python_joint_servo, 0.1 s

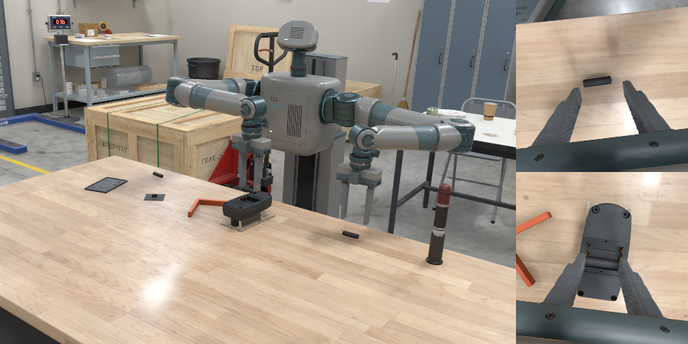R joints 98 0 -91 90 -82 89 -86, 532 130 124, 0 -1 -100, 7 100 -1, 51. L joints 79 83 -77 125 -90 92 44, 431 467 70, 1 0 -100, -5 100 0, 64. Torso joints 572. Camera 1917 1129 730, -78 -54 -31, -58 81 3
right.servo_j([1.715, 0.004, -1.594, 1.577, -1.435, 1.550, -1.503])
right.gripper.move(0.051)
left.servo_j([1.372, 1.454, -1.341, 2.174, -1.576, 1.606, 0.774])
left.gripper.move(0.064)
torso.move(0.572)

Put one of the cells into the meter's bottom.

right.servo_j([1.710, 0.000, -1.597, 1.572, -1.444, 1.542, -1.504])
right.gripper.move(0.044)
